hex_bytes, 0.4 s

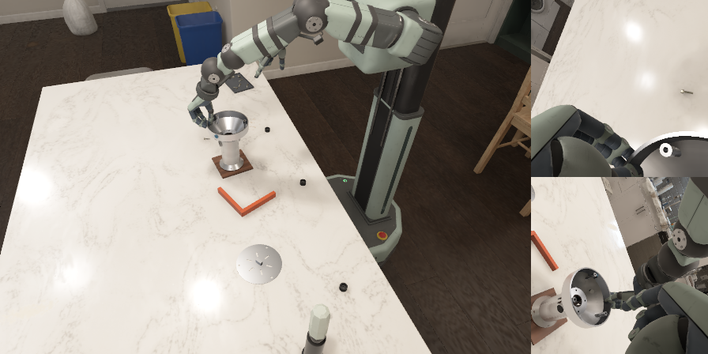R 10 546 1013, -18 98 10, -77 -7 -63, 61, tips 13 -11 103, 13 89 104, 5 37 63, -8 34 55. L -187 681 941, 23 97 -6, 92 -24 -32, 1, tips 13 -31 104, 17 -45 105, 4 -43 104, -10 -37 100. Base. Camera 1613, 0 70 71, 100 1 0

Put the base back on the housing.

8008008008008008003D7800800800800800800800800800800800800800800800800800800B2B7FF8AC81480174480A7FF74380F7FA70B819800800800
